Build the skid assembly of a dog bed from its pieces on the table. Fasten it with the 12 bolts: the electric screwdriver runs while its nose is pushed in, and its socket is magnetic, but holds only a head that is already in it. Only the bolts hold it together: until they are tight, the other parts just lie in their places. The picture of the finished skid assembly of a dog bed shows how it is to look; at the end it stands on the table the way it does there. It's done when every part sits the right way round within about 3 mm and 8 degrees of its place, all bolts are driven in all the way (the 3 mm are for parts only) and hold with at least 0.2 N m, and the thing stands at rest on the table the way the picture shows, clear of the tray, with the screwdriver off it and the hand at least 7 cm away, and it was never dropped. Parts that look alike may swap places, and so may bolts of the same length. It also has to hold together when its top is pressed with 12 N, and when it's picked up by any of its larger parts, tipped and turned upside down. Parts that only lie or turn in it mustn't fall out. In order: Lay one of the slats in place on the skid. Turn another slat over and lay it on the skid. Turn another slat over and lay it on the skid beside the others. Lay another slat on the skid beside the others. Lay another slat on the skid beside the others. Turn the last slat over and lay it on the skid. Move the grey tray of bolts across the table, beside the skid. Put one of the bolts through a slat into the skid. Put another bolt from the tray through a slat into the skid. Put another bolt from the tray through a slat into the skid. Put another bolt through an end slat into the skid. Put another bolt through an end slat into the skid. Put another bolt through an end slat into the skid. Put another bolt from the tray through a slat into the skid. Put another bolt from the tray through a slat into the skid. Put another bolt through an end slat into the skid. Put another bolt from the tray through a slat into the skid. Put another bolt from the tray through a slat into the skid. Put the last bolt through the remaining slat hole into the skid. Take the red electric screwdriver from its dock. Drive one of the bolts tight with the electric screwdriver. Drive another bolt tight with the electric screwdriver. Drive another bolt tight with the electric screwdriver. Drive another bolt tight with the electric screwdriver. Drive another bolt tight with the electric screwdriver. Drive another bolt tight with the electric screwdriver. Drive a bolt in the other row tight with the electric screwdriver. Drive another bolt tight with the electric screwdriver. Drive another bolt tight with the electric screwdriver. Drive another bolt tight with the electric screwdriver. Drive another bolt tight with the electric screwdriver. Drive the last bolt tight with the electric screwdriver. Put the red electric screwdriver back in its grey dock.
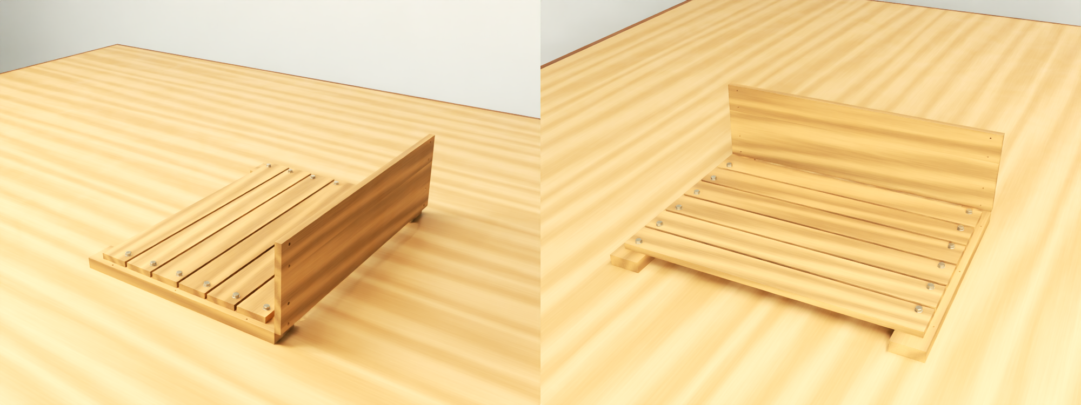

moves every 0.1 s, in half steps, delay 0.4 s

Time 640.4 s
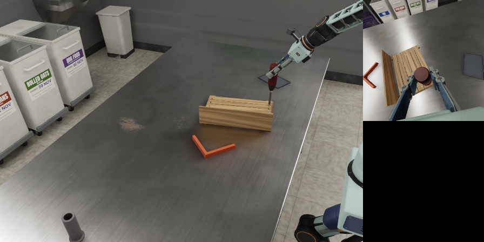C536 R591663558444577530546498589036e650565464

hold
hold
hold
hold
